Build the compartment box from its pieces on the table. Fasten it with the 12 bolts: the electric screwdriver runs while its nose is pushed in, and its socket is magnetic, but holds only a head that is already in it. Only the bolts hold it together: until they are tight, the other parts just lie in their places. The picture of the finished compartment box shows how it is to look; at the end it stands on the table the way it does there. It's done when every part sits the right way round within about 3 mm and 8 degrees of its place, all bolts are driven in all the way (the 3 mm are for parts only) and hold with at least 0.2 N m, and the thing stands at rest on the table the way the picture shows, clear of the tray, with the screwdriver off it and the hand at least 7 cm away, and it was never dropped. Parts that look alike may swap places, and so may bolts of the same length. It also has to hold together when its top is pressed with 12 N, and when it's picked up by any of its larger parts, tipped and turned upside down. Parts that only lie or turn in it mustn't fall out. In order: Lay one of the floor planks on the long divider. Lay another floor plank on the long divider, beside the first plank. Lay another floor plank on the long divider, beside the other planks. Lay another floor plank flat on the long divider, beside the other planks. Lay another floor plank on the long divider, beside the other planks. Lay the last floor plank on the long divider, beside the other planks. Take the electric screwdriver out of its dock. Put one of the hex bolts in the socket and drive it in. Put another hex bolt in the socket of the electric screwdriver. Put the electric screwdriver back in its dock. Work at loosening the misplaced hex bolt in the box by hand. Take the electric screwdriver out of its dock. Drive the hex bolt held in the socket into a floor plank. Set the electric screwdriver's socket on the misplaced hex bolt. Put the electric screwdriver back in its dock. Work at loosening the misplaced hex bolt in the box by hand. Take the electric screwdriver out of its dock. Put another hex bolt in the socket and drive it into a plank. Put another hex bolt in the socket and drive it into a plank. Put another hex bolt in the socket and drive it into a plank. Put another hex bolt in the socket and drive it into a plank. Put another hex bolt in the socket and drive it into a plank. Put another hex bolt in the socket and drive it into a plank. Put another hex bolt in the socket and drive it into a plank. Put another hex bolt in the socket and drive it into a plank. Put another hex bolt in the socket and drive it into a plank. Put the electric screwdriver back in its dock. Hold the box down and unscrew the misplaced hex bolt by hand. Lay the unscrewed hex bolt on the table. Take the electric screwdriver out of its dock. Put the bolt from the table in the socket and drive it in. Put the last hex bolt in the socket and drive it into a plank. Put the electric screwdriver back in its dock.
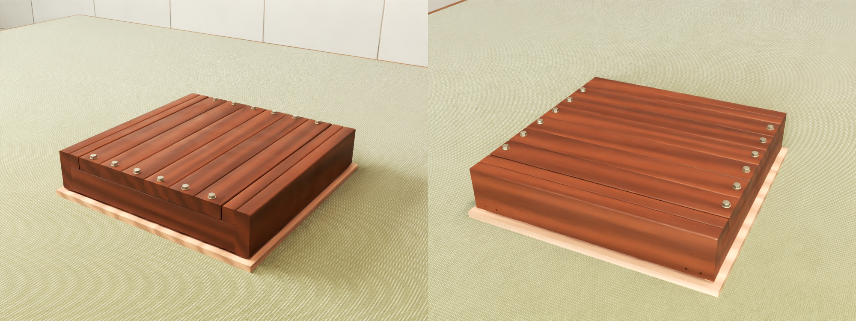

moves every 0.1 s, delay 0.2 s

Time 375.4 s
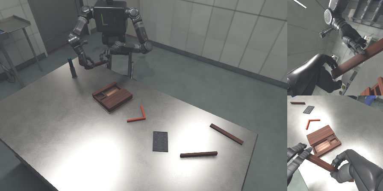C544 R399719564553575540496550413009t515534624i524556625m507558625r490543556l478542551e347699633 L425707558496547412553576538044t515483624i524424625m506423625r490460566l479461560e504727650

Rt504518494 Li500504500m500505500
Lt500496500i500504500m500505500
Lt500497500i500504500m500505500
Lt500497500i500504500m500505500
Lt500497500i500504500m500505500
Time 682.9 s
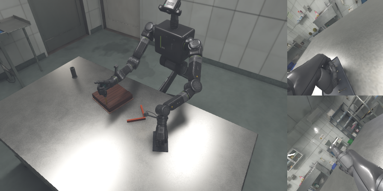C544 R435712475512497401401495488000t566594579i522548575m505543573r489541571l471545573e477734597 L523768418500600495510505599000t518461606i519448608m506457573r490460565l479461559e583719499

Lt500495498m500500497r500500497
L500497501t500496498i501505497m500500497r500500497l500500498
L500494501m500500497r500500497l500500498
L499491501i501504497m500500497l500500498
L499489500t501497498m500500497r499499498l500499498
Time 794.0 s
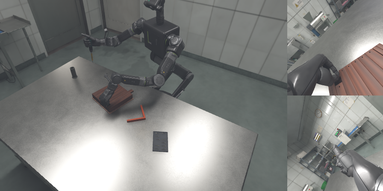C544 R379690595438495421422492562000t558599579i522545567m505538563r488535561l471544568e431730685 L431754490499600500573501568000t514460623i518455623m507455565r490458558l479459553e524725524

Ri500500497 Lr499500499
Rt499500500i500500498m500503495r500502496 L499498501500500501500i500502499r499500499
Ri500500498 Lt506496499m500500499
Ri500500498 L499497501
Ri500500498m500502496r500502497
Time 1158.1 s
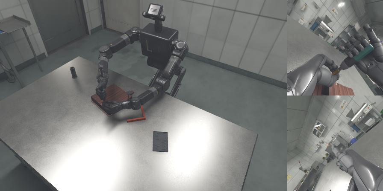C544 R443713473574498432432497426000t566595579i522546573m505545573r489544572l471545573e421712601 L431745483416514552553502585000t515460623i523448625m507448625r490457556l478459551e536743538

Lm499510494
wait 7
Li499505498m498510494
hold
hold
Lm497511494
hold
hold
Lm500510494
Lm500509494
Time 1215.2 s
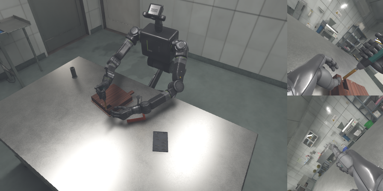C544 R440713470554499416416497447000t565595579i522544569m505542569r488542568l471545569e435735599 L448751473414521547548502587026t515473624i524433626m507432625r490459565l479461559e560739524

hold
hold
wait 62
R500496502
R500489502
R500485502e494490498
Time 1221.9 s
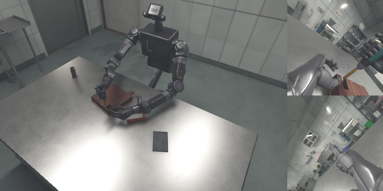C544 R440713470554499416416497447000t565595579i522544569m505542569r488542568l471545569e435735599 L448751473414521547548502587026t515473624i524433626m507432625r490459565l479461559e560739524

R501486502
R500494502m500501497r500500498
Rl500500499
hold
hold
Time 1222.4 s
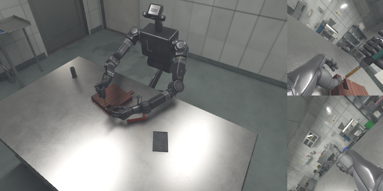C544 R440709470553498416416497447000t565595579i522544569m505542568r488542568l471545569e433733599 L448751473414521547548502587026t515473624i524433626m507432625r490459565l479461559e560739524

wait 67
R501499501
R502501501
R502503501
R501503501
R500503501
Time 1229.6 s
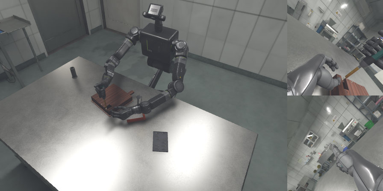C544 R440710470554498416416497447000t565595579i522544569m505541568r488541568l471545569e433733599 L448751473414521547548502587026t515473624i524433626m507432625r490459565l479461559e560739524

R501502501
R501501501
hold
hold
hold
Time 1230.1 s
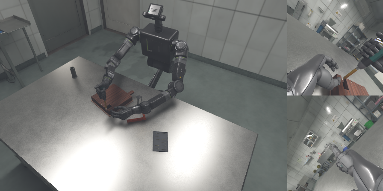C544 R440712470554498416416497447000t565595579i522544569m505541568r488541568l471545569e434734599 L448751473414521547548502587026t515473624i524433626m507432625r490459565l479461559e560739524

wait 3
R500500501
R500501501
hold
hold
Rr500500498
hold
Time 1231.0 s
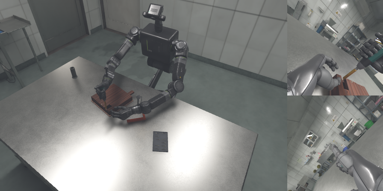C544 R440713470554498416416497447000t565595579i522544569m505541568r488541568l471545569e434734599 L448751473414521547548502587026t515473624i524433626m507432625r490459565l479461559e560739524

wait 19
R502498502500497500500
R503498502500494500500
R504498503500491500500
R504498503501490500500
R504498504501490500500r500500498l500500499
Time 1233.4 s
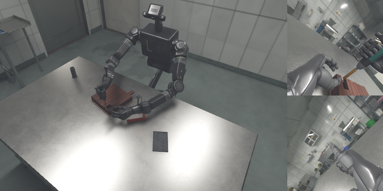C544 R441713470557498418418496443000t565595579i522544569m505541568r488541568l471545569e432732599 L448751473414521547548502587026t515473624i524433626m507432625r490459565l479461559e560739524

R504498504500490500500
R504499504500490500500
R504499505500490500500
R501499504501493499500m500501497
R500499503
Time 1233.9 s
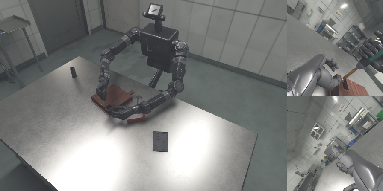C544 R443713471571498429429496430000t565595579i522544569m505541568r488541568l471544569e422716600 L448751473414521547548502587026t515473624i524433626m507432625r490459565l479461559e560739524

hold
hold
hold
R501499502500499500500
R503499502500496500500
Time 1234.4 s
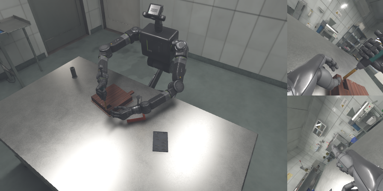C544 R444713472575498434434497425000t565595579i522544569m505541568r488541568l471545569e420709600 L448751473414521547548502587026t515473624i524433626m507432625r490459565l479461559e560739524

R503499504500493500500
R502499504500491500500
R502499505500490500500
R502499505500490500500
R502498505500490500500
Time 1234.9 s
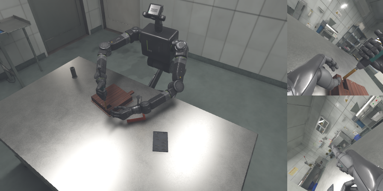C544 R444713473580498440440497420000t565595579i522544569m505541568r488541568l471545569e421703598 L448751473414521547548502587026t515473624i524433626m507432625r490459565l479461559e560739524

R502499505500490500500
R503499505500491500500
R502499504501494500500
hold
R500499502
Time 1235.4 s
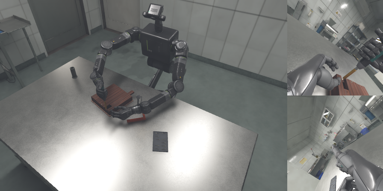C544 R446713476590498456456497410000t565595579i522544569m505541568r488541568l471545569e424698594 L448751473414521547548502587026t515473624i524433626m507432625r490459565l479461559e560739524

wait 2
R500496502
R500489502
R500485502
R500485502
R501493503
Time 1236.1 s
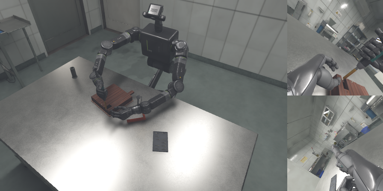C544 R446712476590498457457498410000t565595579i522544569m505541568r488541568l471545569e425697594 L448751473414521547548502587026t515473624i524433626m507432625r490459565l479461559e560739524

hold
R501498501500500501500
hold
hold
R501498502
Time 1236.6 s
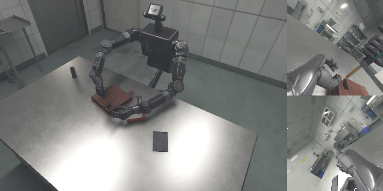C544 R446709476590498457457497410000t565595579i522544569m505541568r488541568l471545569e424695594 L448751473414521547548502587026t515473624i524433626m507432625r490459565l479461559e560739524

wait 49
R501499501
R501500501
R501502501
R501503501
R501503501
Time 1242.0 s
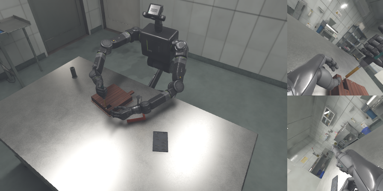C544 R446709476590498457457497410000t565595579i522544569m505541568r488541568l471545569e424695594 L448751473414521547548502587026t515473624i524433626m507432625r490459565l479461559e560739524

R501502501
R501502501
R501501501
R500500502
hold
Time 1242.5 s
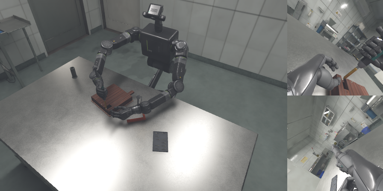C544 R446711476590498457457497410000t565595579i522544569m505541568r488541568l471545569e425697594 L448751473414521547548502587026t515473624i524433626m507432625r490459565l479461559e560739524

hold
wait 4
R501500502
R501502502
hold
hold
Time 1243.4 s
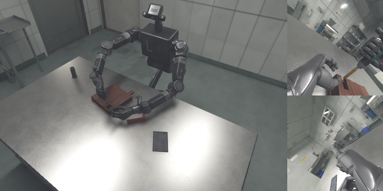C544 R446712476590498457457497410000t565595579i522544569m505541568r488541568l471545569e425697594 L448751473414521547548502587026t515473624i524433626m507432625r490459565l479461559e560739524

hold
hold
hold
hold
hold
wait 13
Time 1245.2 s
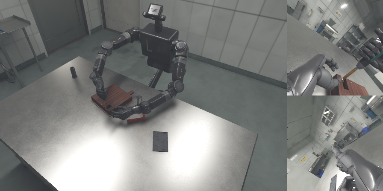C544 R446713476590498457457497410000t565595579i522544569m505541568r488541568l471545569e425697593 L448751473414521547548502587026t515473624i524433626m507432625r490459565l479461559e560739524

hold
hold
R500499501500501500500
R499498500500504500500
R499498499500507500500
R498498498500509500500
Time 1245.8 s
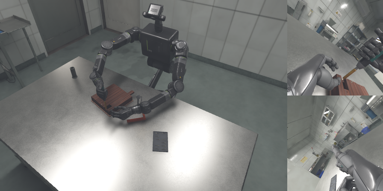C544 R446713476590498457457497410000t565595579i522544569m505541568r488541568l471545569e425697594 L448751473414521547548502587026t515473624i524433626m507432625r490459565l479461559e560739524

R499499498500509500500
R499499499500509500500
R499499499500509500500
R499499498500510500500r500500498
R499499498500509500500
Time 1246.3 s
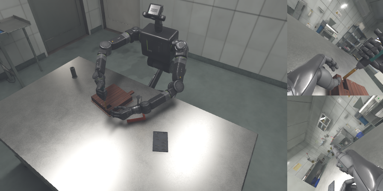C544 R445713474584498446446497416000t565595579i522544569m505541568r488541568l471544569e422700597 L448751473414521547548502587026t515473624i524433626m507432625r490459565l479461559e560739524

R499499498500509500500
R499498499500509500500
R500498499500509500500
R499497499499509500500
R499497498499509500500e521540497
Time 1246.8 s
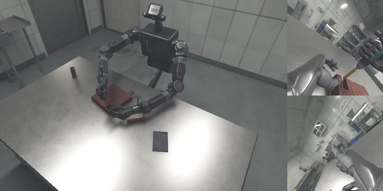C544 R443713472573499431431497427000t565595579i522544569m505541568r488541568l471544569e421712600 L448751473414521547548502587026t515473624i524433626m507432625r490459565l479461559e560739524

R496498499500509499500
R497498500
hold
hold
hold
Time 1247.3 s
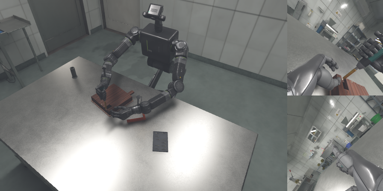C544 R442713470563499422422497437000t565595579i522544569m505541568r488541568l471544569e429728600 L448751473414521547548502587026t515473624i524433626m507432625r490459565l479461559e560739524

hold
hold
R501499501
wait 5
R500500502
hold
Rm500501497
hold
hold
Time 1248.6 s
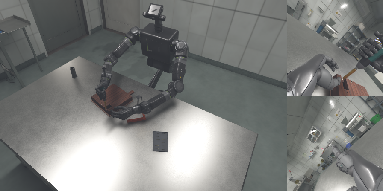C544 R442713470563499422422497437000t565595579i522544569m505541568r488541568l471544569e429728600 L448751473414521547548502587026t515473624i524433626m507432625r490459565l479461559e560739524

hold
hold
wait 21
L500498501t500499500i500501500m500501500
L498495501500502501500t500496499i500503499
L496490502501503502500t501493498i500504499m500503499r500500497l500500498
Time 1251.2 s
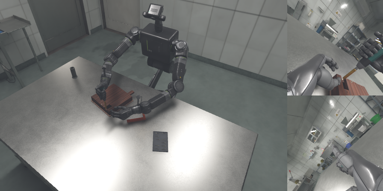C544 R441713470563499422422497437000t565595579i522544569m505541568r488541568l471544569e429728600 L448751473414521547548502587026t515473624i524433626m507432625r490459565l479461559e560739524

L494485502502504503500t500501500i500499500m500501500r500500501l500500501
L494483501502505503500t500503501i500498500l500500501
L492484503502504503500i500498501m500499501
L491488505501503502500
L490493507501502501500
